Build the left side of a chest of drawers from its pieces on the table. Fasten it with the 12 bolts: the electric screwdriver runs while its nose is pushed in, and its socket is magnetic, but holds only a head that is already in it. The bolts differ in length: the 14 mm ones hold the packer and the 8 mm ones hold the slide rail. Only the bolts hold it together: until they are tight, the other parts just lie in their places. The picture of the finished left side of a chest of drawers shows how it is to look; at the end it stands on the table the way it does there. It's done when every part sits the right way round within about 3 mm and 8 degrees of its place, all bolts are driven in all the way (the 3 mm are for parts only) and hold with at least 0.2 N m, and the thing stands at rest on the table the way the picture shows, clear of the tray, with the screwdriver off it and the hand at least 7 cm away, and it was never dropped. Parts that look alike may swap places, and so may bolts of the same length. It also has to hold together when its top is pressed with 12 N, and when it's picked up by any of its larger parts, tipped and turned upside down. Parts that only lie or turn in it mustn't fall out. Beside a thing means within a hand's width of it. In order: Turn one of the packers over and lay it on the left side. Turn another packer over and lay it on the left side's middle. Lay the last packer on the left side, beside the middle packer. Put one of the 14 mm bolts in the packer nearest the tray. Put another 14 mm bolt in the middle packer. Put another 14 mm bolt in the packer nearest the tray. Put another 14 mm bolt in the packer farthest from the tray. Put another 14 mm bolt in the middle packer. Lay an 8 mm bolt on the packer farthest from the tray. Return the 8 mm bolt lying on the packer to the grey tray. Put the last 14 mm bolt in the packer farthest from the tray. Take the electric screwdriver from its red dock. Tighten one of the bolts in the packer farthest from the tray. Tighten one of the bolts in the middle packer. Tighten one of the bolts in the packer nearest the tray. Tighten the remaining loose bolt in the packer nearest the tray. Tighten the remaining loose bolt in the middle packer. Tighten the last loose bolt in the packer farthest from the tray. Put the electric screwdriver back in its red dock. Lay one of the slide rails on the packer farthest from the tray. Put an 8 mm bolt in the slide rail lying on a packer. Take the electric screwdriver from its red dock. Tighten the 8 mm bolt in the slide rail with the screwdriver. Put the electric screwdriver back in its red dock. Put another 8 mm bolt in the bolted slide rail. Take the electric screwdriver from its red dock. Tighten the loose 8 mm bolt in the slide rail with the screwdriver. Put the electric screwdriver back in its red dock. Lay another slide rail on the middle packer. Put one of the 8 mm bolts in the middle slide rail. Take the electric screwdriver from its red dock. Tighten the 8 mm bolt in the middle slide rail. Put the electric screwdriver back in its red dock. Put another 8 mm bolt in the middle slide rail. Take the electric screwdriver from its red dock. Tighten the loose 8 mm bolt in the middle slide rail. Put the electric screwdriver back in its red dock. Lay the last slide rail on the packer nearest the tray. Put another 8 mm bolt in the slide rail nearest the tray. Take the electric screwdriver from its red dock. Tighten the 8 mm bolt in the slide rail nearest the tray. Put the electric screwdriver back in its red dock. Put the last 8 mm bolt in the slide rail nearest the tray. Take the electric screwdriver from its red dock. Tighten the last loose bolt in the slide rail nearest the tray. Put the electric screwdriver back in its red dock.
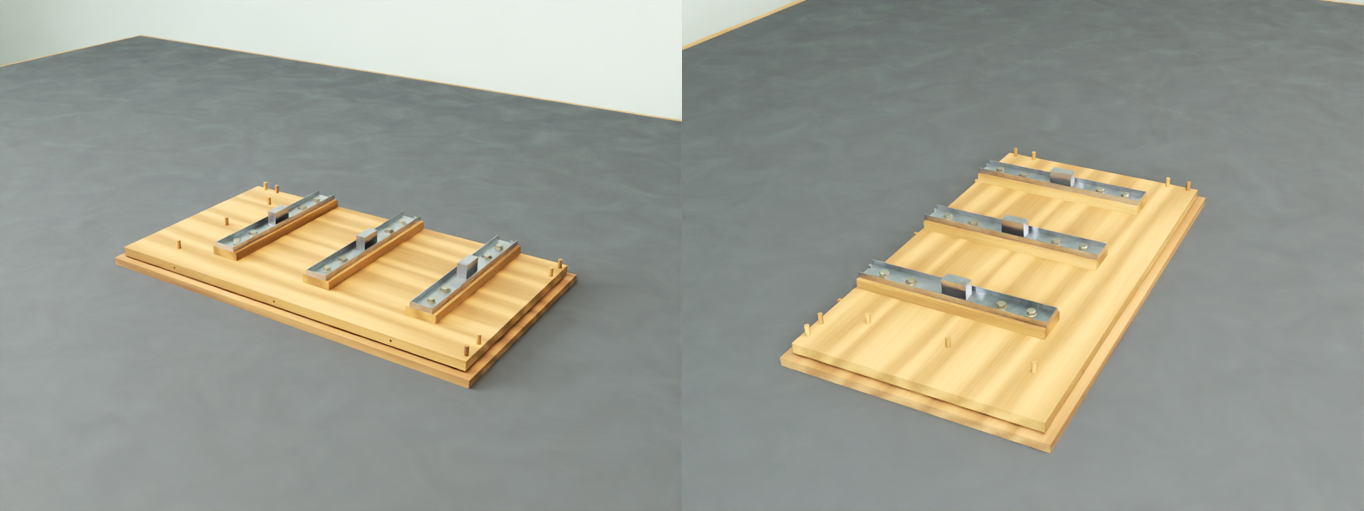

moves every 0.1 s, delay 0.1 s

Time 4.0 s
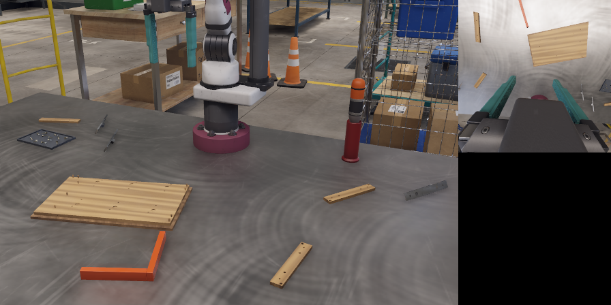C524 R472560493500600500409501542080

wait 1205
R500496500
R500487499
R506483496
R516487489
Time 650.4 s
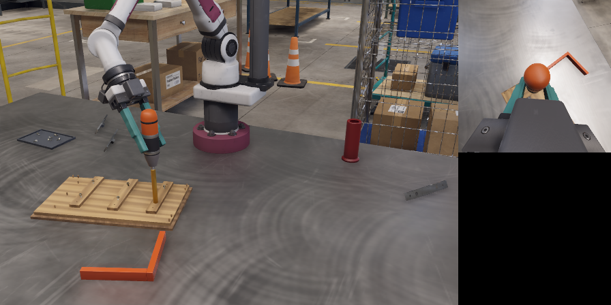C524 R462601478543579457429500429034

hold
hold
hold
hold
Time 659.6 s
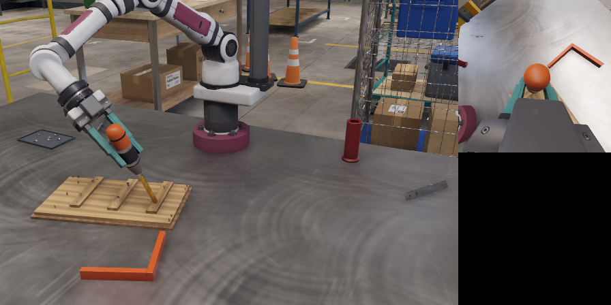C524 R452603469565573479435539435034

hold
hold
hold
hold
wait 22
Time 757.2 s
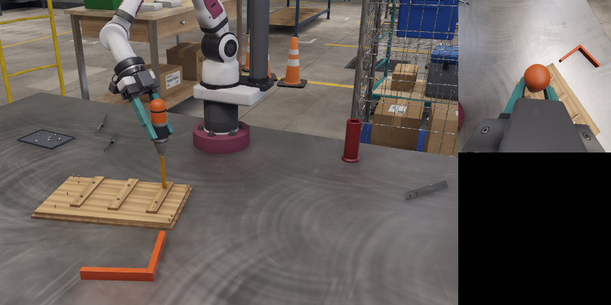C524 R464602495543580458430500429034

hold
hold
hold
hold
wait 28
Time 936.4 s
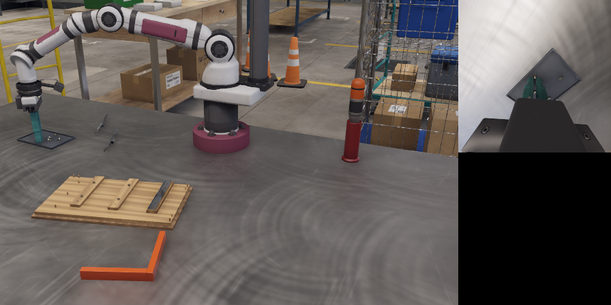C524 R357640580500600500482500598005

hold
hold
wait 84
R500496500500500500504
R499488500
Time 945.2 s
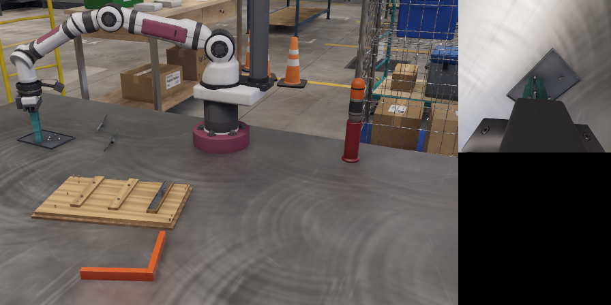C524 R357638580500600500482500598005

R503478497500500499500
R512469490498501496500
R524468482497503492500
R537474475496504489500
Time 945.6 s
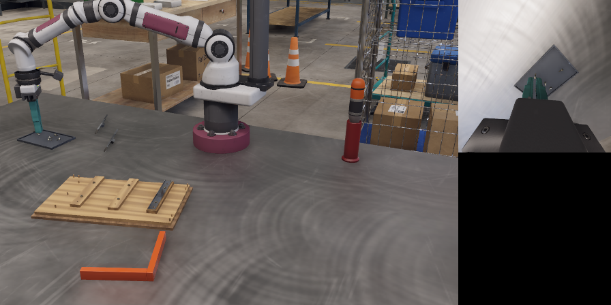C524 R364626575506600497485504599005

R545481470495505487500
R546485467494505485500
R546489465494505484500
R547495465494506483500
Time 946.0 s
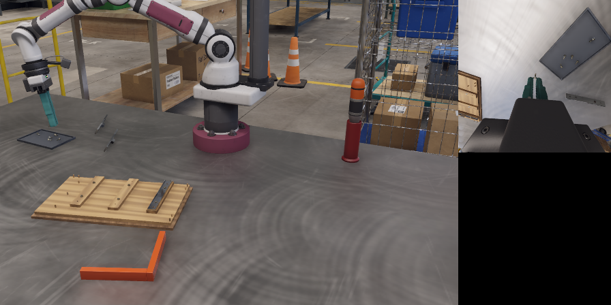C524 R381621563522597489493513599005

R547498466494506482500
R547498466494506481500
R548497467495506481500
R550495466495506481500
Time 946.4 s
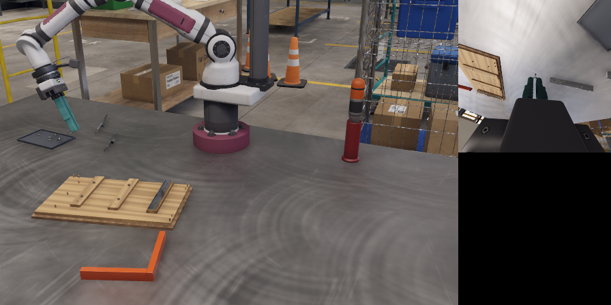C524 R401620548544587480506520598005

R551494466495506481500
R550495466495505480500
R549495466495505480500
R548494466496505480500
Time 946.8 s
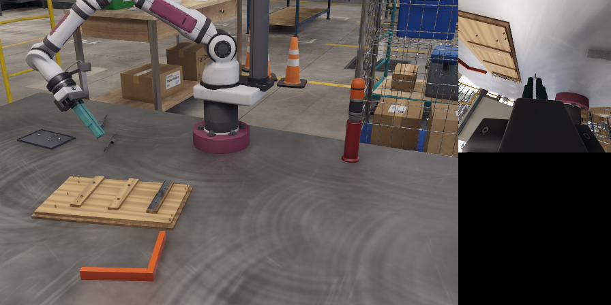C524 R422618534564571470519523595005

R548494466496505481500
R549495466497504481500
R548497467497504482500
R546498469497503483500
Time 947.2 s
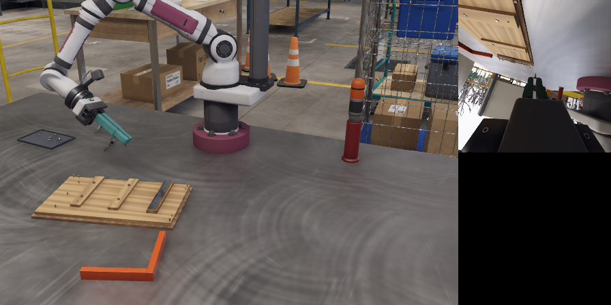C524 R445616518580548463532520593005

R544501468497503484500
R542506466498503485500
R537513468499502487500
R527522478499502490500
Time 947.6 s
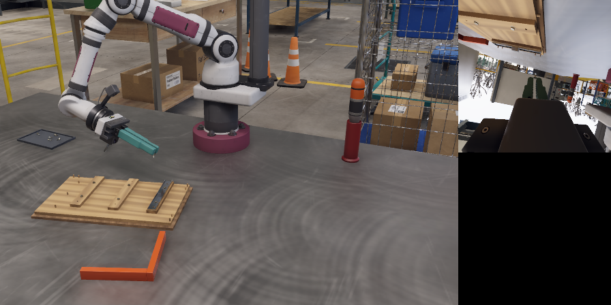C524 R461618506586531461537515592005

R517526487499502493500
R507522494
R502516499
R500510501
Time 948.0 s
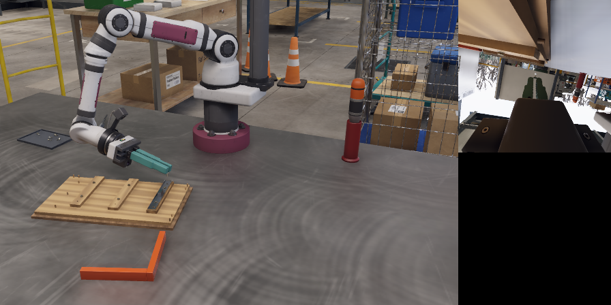C524 R465628502588525459539513591005

R500506501
hold
hold
hold
hold
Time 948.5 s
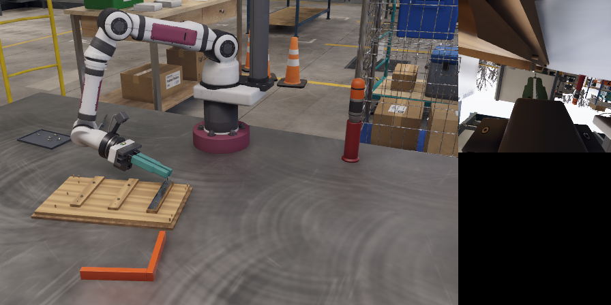C524 R465629502587526459539513591005

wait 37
R500500499
R500499498
R500500498
R499502499
R499504500
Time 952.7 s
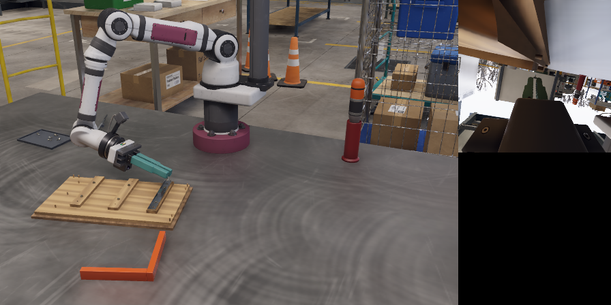C524 R465629502587526459539513591005

R499504500
R500504500
R500503500
R500503500
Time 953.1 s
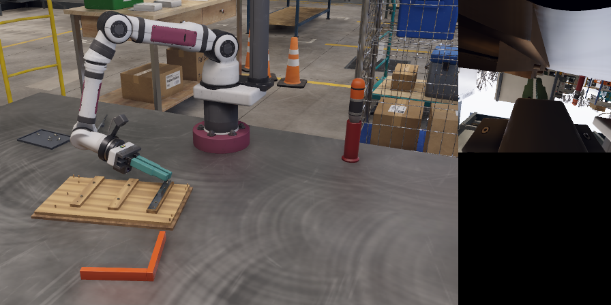C524 R465631502587526459539513591005

R500503500
R500503500
R500503500
R499502500
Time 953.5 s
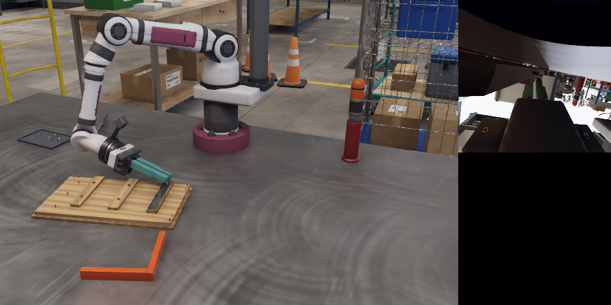C524 R465632502587526459539513591005

R499502501
hold
hold
hold
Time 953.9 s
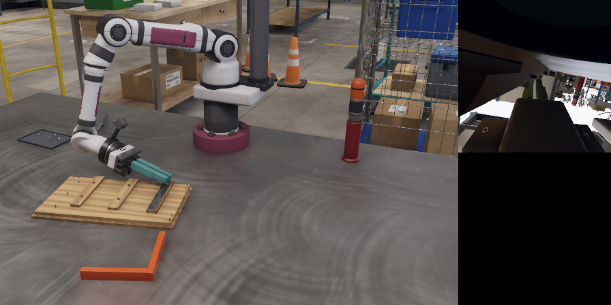C524 R465632502588525459539513591005

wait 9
R500501499500500500514
R500501499500500500504
hold
R500501500
hold
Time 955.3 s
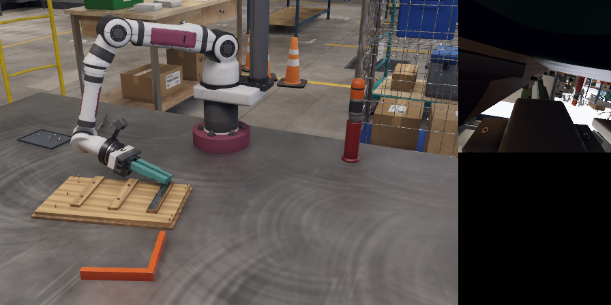C524 R465633502588525459539513591009

hold
hold
hold
hold
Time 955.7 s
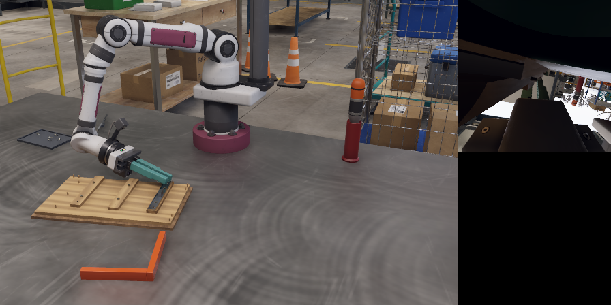C524 R465633502588525459539513591009

hold
hold
hold
hold
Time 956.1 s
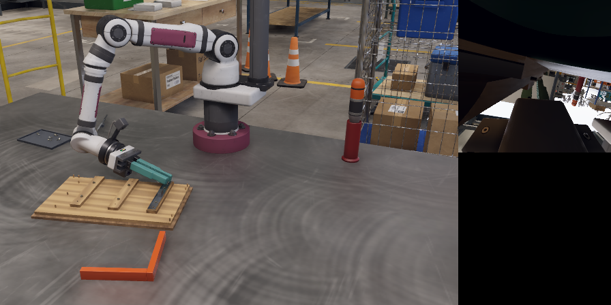C524 R465633502588525459539513591009

hold
hold
hold
hold
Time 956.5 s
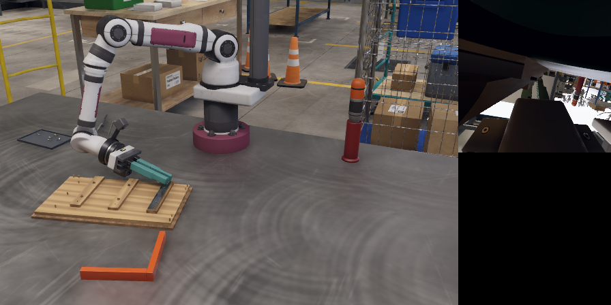C524 R465633502588525459539513591009

hold
hold
hold
hold
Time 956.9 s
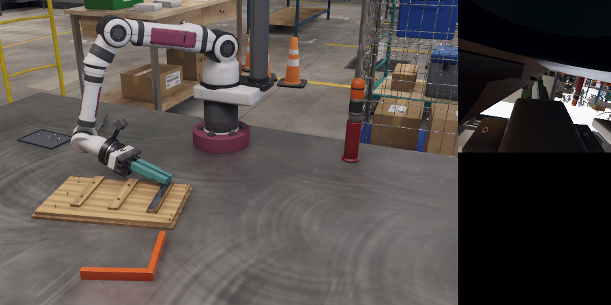C524 R465633502588525459539513591009

hold
hold
hold
hold
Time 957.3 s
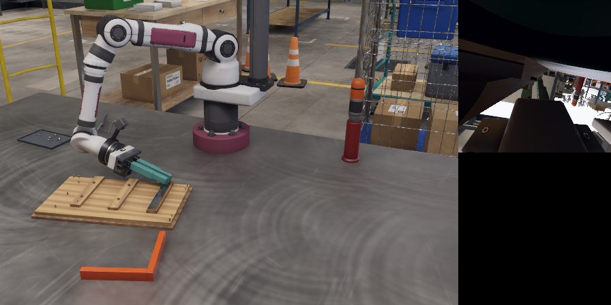C524 R465633502588525459539513591009

hold
hold
hold
hold
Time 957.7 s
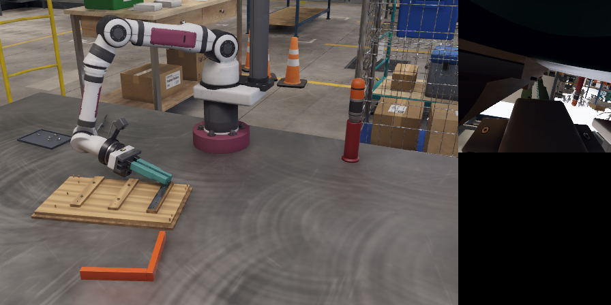C524 R465633502588525459539513591009

hold
hold
hold
hold
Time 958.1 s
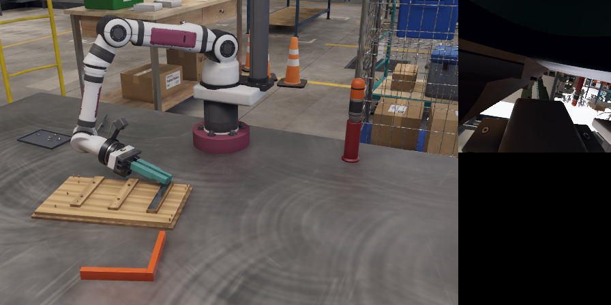C524 R465633502588525459539513591009

hold
hold
hold
hold
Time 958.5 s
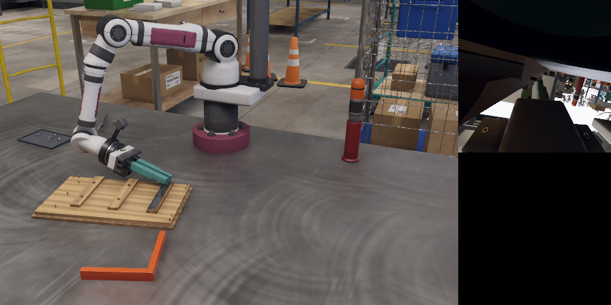C524 R465633502588525459539513591009

hold
hold
hold
hold
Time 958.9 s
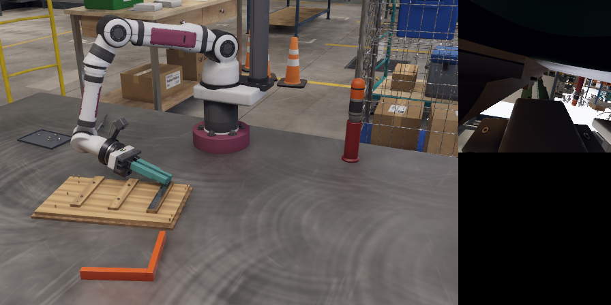C524 R465633502588525459539513591009

hold
hold
hold
hold
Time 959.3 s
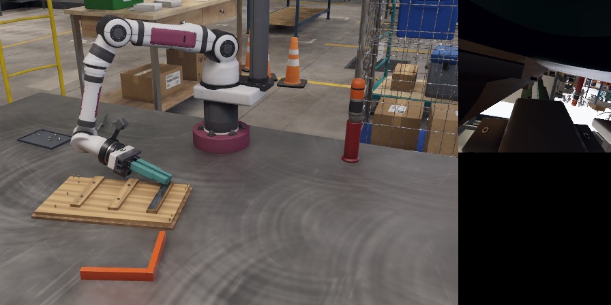C524 R465633502588525459539513591009

hold
hold
hold
hold
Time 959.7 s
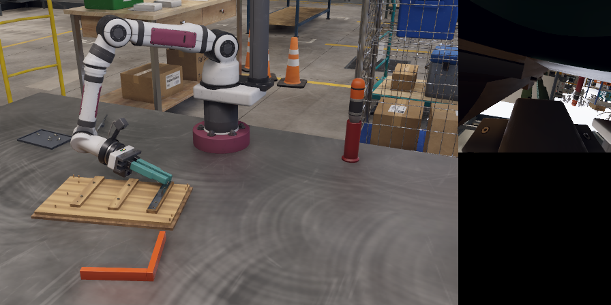C524 R465633502588525459539513591009

hold
hold
hold
hold
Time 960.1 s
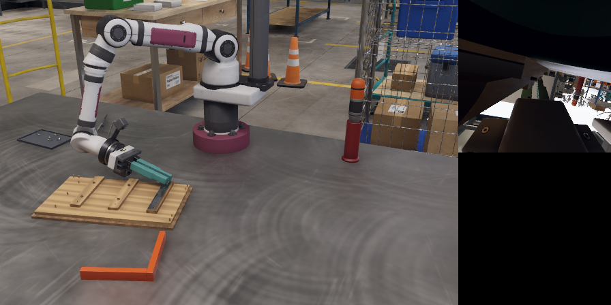C524 R465633502588525459539513591009

hold
hold
hold
hold
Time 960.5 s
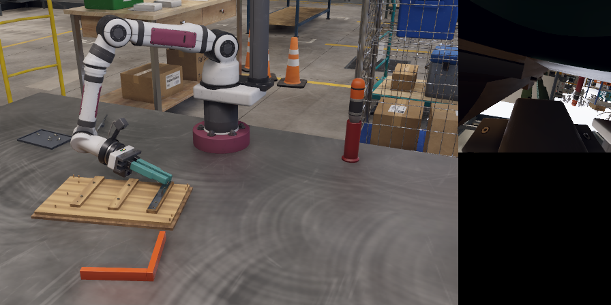C524 R465633502588525459539513591009

hold
hold
hold
hold
hold
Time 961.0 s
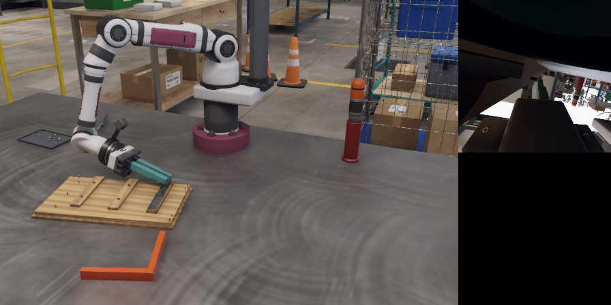C524 R465633502588525459539513591009

hold
hold
hold
hold
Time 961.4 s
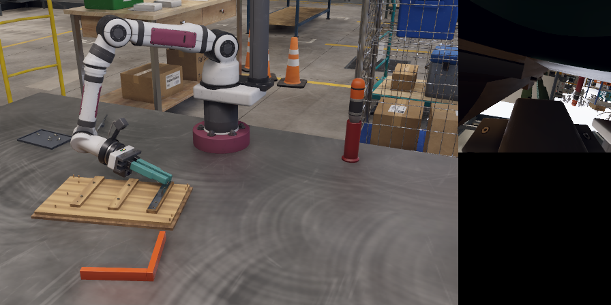C524 R465633502588525459539513591009

hold
hold
hold
hold
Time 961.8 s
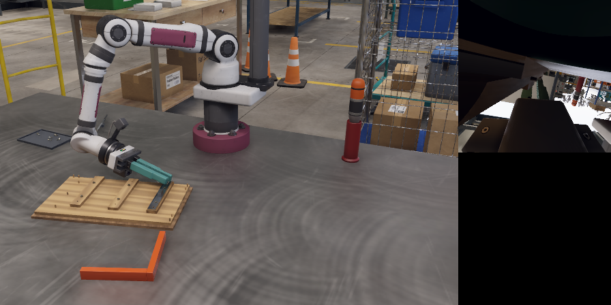C524 R465633502588525459539513591009

hold
hold
hold
hold
hold
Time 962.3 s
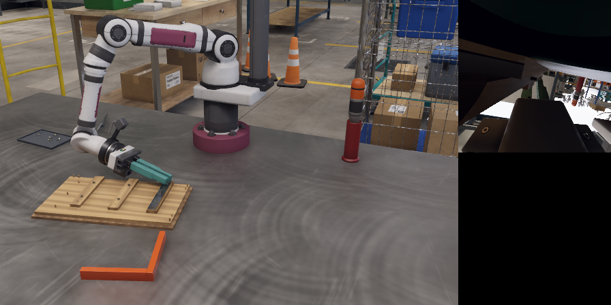C524 R465633502588525459539513591009

hold
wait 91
R500499500
R500492500
R500483500499500500540
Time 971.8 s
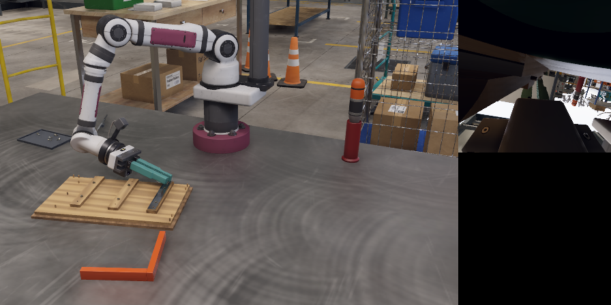C524 R465630502587525459539513591009

R506474502495497504540
R515467506489492509540
R526466510482488514540
R536469513476484517538
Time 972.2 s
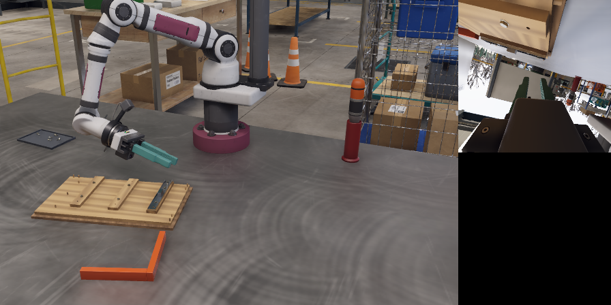C524 R473617505587532464524537590045

R543474515473479518500
R545478516471476518500
R545482517470475517500
R545485517469473517500
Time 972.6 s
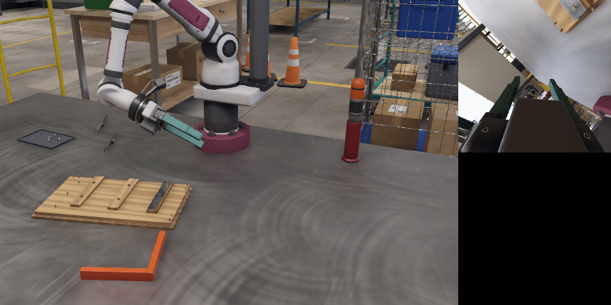C524 R490609511587543475486569571062

R543488516470471516500
R542489515470470514500
R541488515471469512500
R542487516471468511500
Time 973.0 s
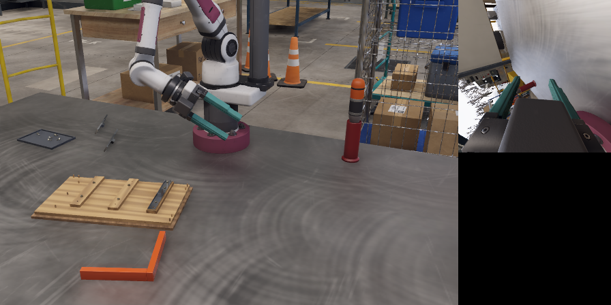C524 R511603518582557492445582514062

R542486516471467509500
R542486515473466507500
R542486514474465506500
R540487514474464504500
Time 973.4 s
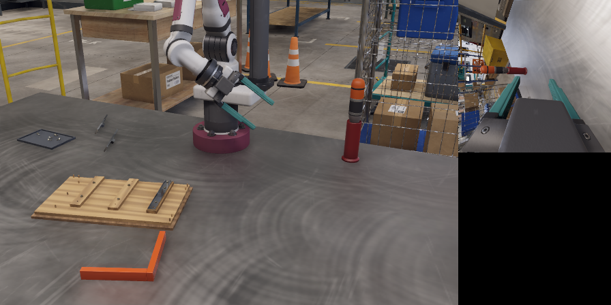C524 R527598524575565506442571460062

R538488514475463502500
R538487515476463501500
R540486516477462499500
R543486515479461497500
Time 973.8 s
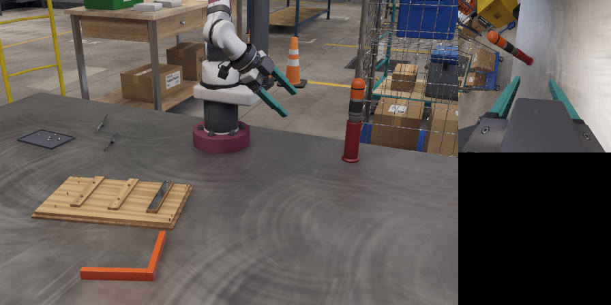C524 R543592530565573521476546415062

R545487516480461496500
R546487517481461494500
R548489517483461493500
R550492516485462492500
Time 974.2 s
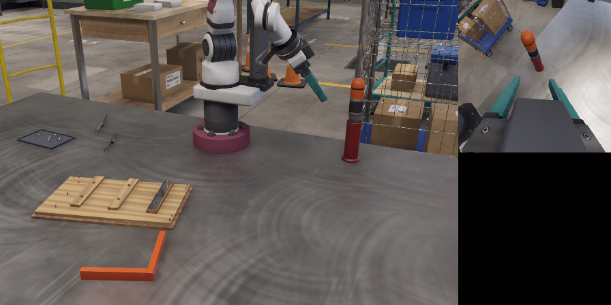C524 R566587538551578536538517409062

R549498516488465491500
R545506516490469491500
R531518511493477493500
R513529505496488496500
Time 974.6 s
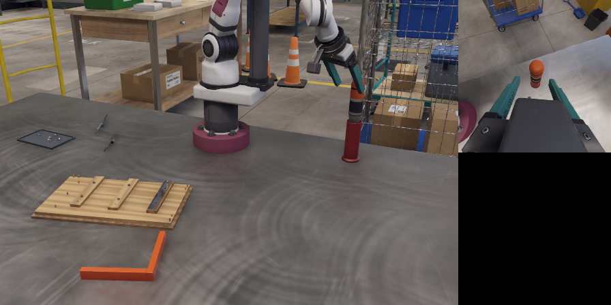C524 R581590544542579545571502429062

R506530504498496497500
R508525507
R509519509
R508514508
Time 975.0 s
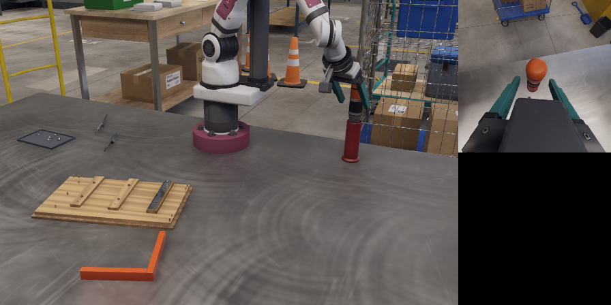C524 R584601547542579545574500432062

R505509506
R503506504
R502504502
R501502502500500500460
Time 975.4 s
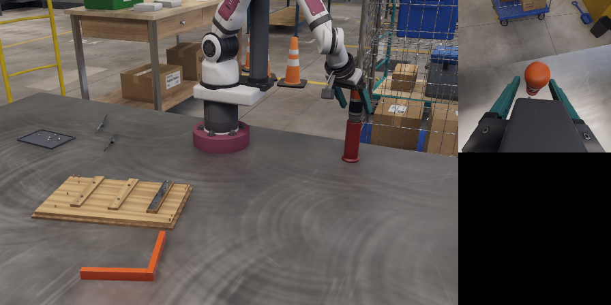C524 R586605549542579545573499432062

R500501501500500500460
R500500500500500500460
R500500500500500500460
R500500500500500500490
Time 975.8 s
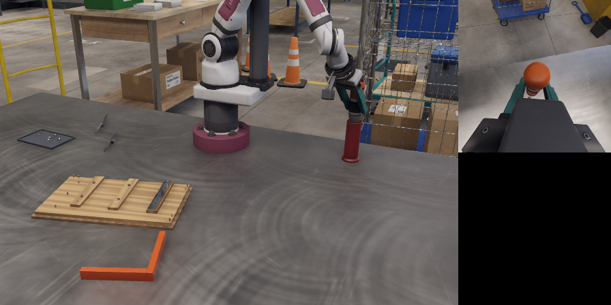C524 R586605549542579545573499432034

R500500500501500500490
R500500500501500500490
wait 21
R500499501
R500496501
